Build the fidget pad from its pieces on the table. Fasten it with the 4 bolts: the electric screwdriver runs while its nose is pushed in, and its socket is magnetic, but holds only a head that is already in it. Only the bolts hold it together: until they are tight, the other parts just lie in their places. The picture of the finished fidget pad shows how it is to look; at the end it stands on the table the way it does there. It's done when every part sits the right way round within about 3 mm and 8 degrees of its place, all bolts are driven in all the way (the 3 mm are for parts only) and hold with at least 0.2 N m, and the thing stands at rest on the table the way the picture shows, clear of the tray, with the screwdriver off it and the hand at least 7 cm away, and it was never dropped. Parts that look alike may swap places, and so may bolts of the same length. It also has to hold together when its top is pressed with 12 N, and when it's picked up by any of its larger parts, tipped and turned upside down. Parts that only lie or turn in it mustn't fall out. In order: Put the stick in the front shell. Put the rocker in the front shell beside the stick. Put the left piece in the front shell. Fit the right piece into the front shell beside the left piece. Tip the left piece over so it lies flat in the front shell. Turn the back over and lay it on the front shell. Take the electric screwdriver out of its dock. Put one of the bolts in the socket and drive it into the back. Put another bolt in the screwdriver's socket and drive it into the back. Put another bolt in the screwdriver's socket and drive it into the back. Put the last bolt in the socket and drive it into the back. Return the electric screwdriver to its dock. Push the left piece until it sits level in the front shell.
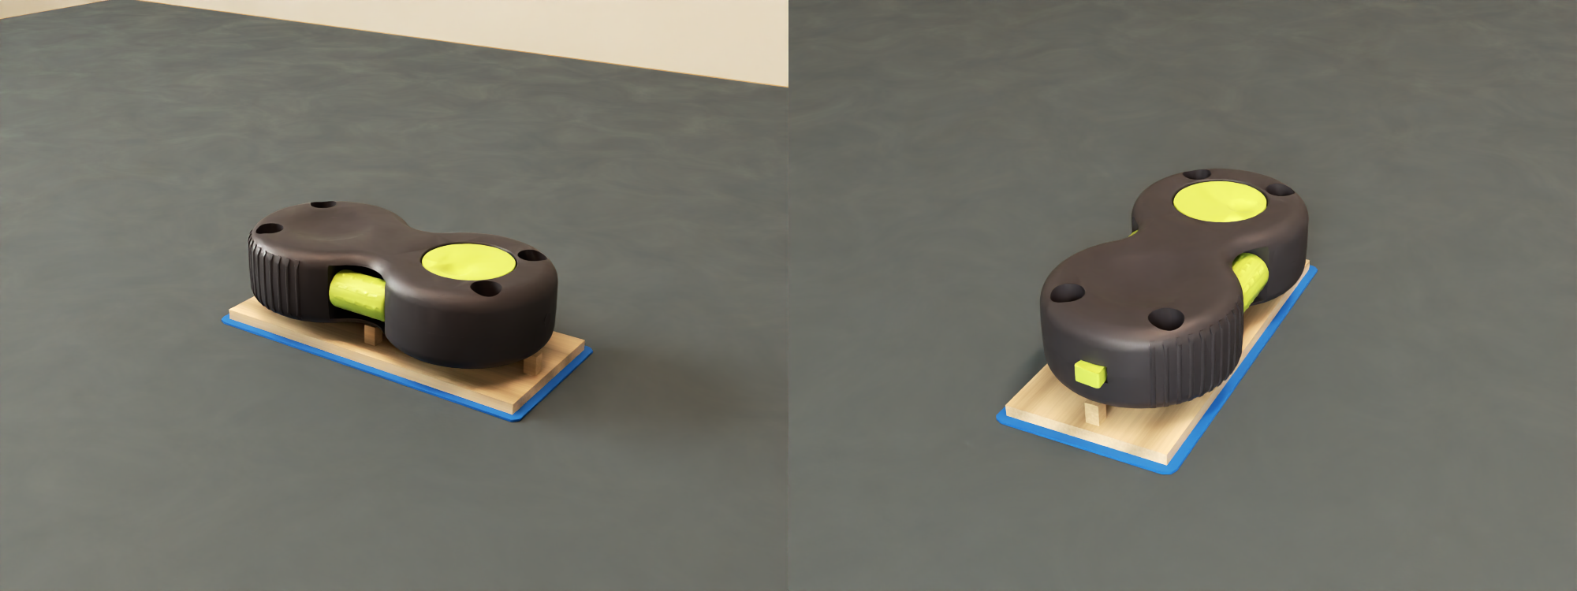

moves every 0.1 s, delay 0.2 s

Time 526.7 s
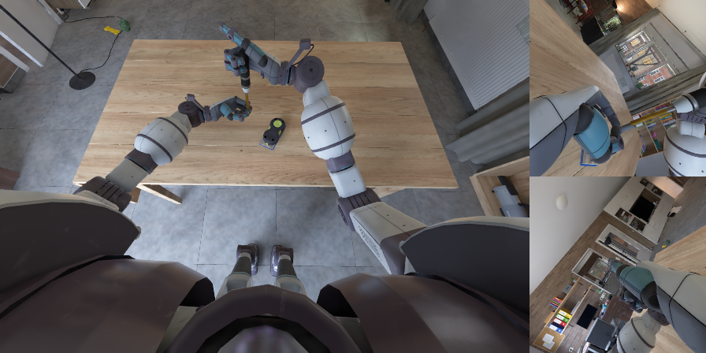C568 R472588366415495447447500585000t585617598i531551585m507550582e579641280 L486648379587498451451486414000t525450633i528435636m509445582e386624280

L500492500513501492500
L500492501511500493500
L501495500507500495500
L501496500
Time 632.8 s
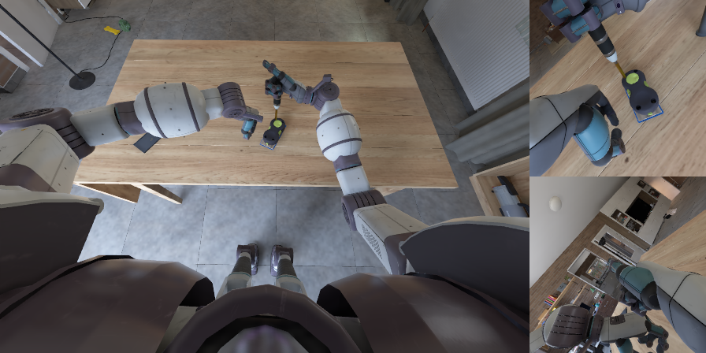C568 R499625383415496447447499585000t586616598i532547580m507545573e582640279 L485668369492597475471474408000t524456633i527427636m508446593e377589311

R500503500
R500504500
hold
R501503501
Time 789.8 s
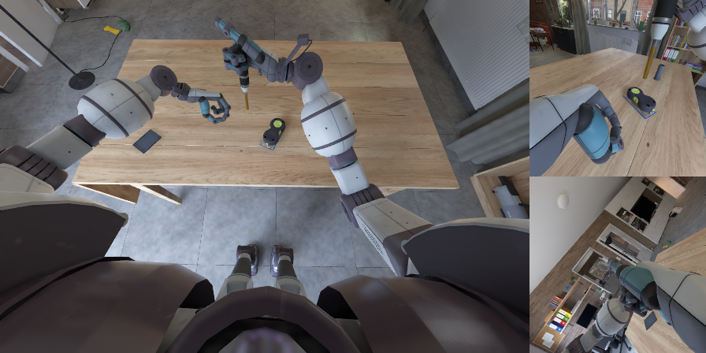C568 R470585365416496446446500584000t585616598i532546578m507544572e581639282 L458657378539580454431493428000t524451633i528435635m509445583e362595287

L517497501485500488500
L517497500484500489500
L518497500484500489500
L519497500484500489500
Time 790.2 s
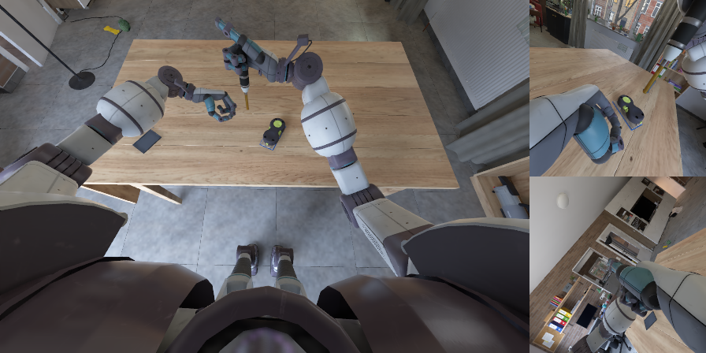C568 R470585365416496446446500584000t585616598i532546578m507544572e581639282 L466654378552558437429489431000t524451633i528435635m509445583e372602294

L519498500484500489500
L518497500485500489500e522512509
L518497499485500488500
L518497499484500488500
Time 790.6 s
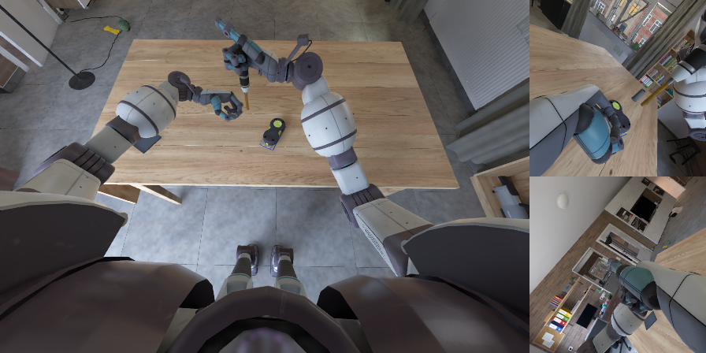C568 R470585365416496446446500584000t585616598i532546578m507544572e581639282 L473652378559537428427486433000t524451633i528435635m509445583e380607297

L519499498484500489500
L518498498485500490500
L517496497487500491500
L514495496490500493500
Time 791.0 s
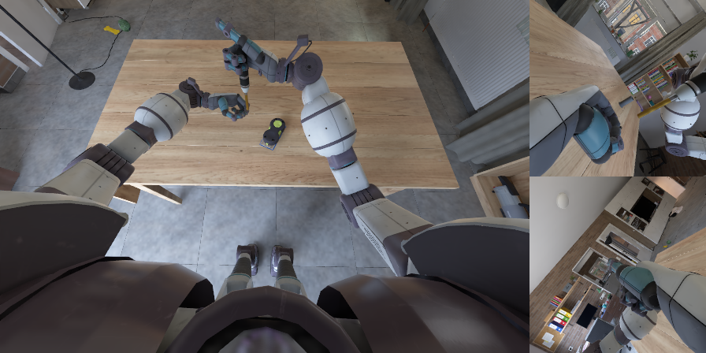C568 R470585365416496446446500584000t585616598i532546578m507544572e581639282 L481650377563510423425484436000t524451633i528435635m509445583e389613300

L511494496494499495500
L506493497497499497500
L503495498
L500497500
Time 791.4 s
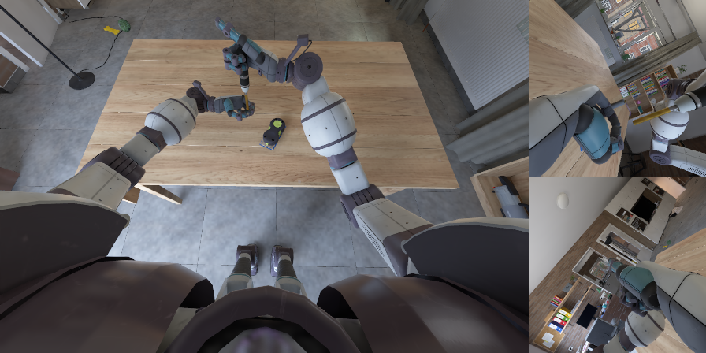C568 R470585366416496446446500584000t585616598i532546578m507544572e581639282 L486647376564495423423483438000t524451633i528435635m509445583e395617300

L500499500
hold
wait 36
L500498500502500497500
L500495500505500494500e504501501
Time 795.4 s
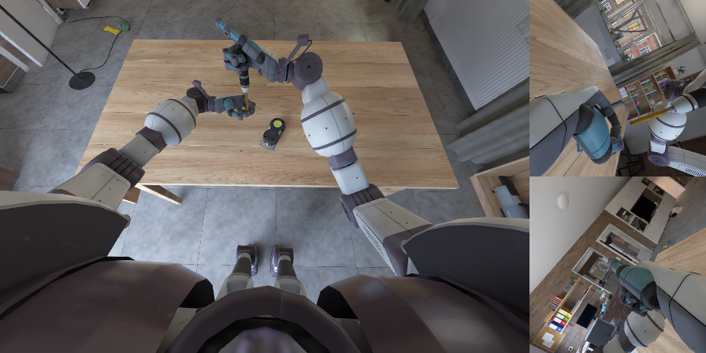C568 R470585366416496446446500584000t585616598i532546578m507544572e581639282 L486646376564494423424483438000t524451633i528435635m509445583e394617299

L501493500508500490500
L500491500510500488500
L500493499509500489500
L500493500506500491500
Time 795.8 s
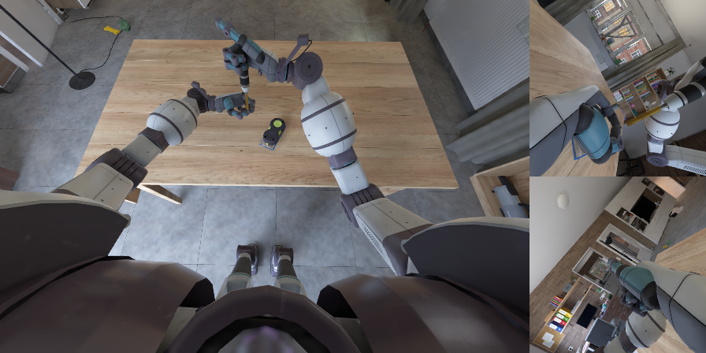C568 R470585366416496446446499584000t585616598i532546578m507544572e581639283 L487644376563494423423496437000t524451633i528435635m509445583e396618299

L500494501503501495500
L500496501
hold
L500498500
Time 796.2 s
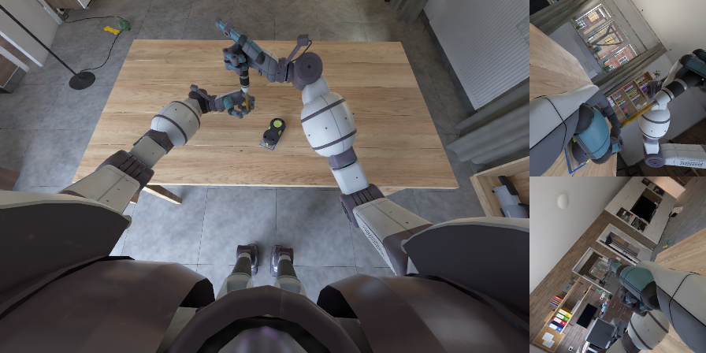C568 R470586366416496446446500584000t585616598i532546578m507544572e581639282 L486641376562494422423509437000t524451633i528435635m509445583e400620300

L500498500
L499497501
L500498500
L502499499
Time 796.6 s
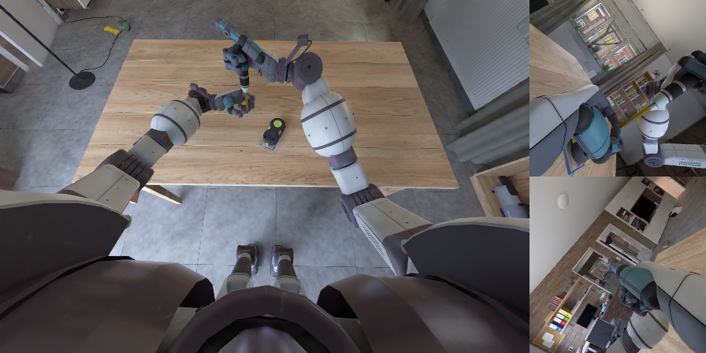C568 R470585366416496446446500584000t585616598i532546578m507544572e581639282 L486641376562494422422509438000t524451633i528435635m509445583e400620300

L502499499
L501498500
L500498502
L500499502
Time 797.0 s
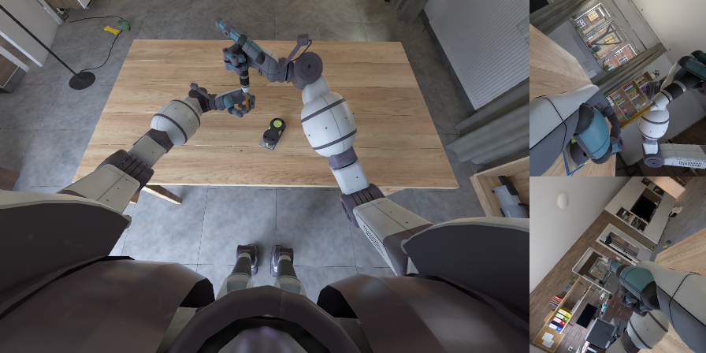C568 R470585366416496446446500584000t585616598i532546578m507544572e581639283 L487640376562494422422509438000t524451633i528435635m509445583e400620300

L500500501497500504500
L500500500494500508500
L499499499492500510500
L498500498492499510500
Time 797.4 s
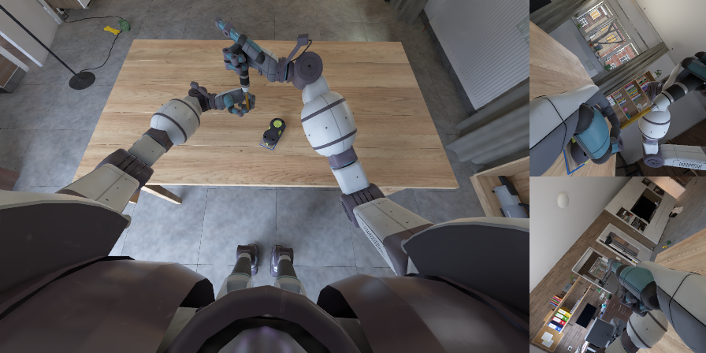C568 R470585366416497446446499584000t585616598i532546578m507544572e581638283 L487640377562494422422504437000t524451633i528435635m509445583e399620300

L498500498493499509500e483491499
L498500498494500509500
L499499499496500506500
L500499499
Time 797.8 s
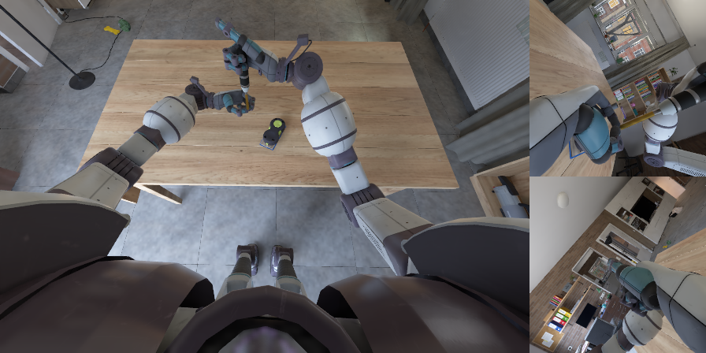C568 R470585366416497446446500584000t585616598i532546578m507544572e581638283 L486640376563494423423487438000t524451633i528435635m509445583e394617299

L500500499
hold
hold
hold
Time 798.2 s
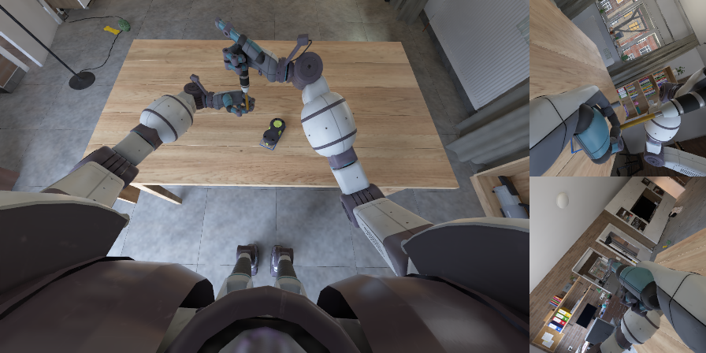C568 R470585366416496446446500584000t585616598i532546578m507544572e581639282 L486640376564494423423483438000t524451633i528435635m509445583e391615299

hold
Lm500500501
L500498500m500500502
L500496500
L500495500m500500502
L500495500m500500502
hold
